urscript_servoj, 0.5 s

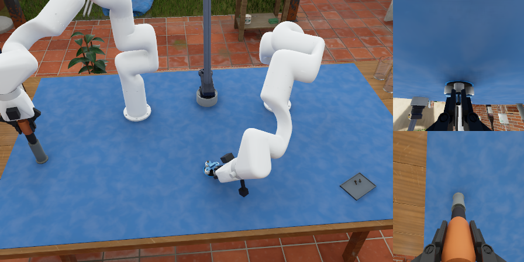R joints 8 -2 -63 125 -3 56 -64, 315 -702 190, 0 0 -100, -17 98 0, 38. L joints 21 41 5 93 31 73 44, 466 2 47, -56 -34 -76, 56 -83 -4, 8. Camera 1238 -154 1045, -70 6 -71, 8 100 0
servoj([0.1464, -0.0418, -1.1064, 2.1771, -0.0462, 0.9831, -1.1085]) # right
rq_move(147) # right
servoj([0.3703, 0.7149, 0.0900, 1.6294, 0.5487, 1.2770, 0.7639]) # left
rq_move(231) # left

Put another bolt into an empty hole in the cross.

rq_move(175) # right
servoj([0.3705, 0.7186, 0.0903, 1.6299, 0.5492, 1.2728, 0.7616]) # left
rq_move(255) # left
